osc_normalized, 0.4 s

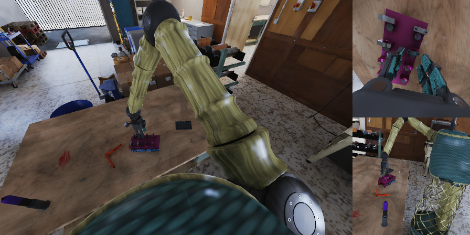R 701 -40 884, 0 0 -100, 90 -44 0, 44. Base. Head -27 47. Camera 122 -36 1610, 61 -31 -73, -45 -89 0

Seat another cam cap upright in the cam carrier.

[-0.079, -0.178, 0.274, 0.007, 0.010, 0.091, 0.21, 0.000, 0.000, 0.000, 0.000, 0.000]
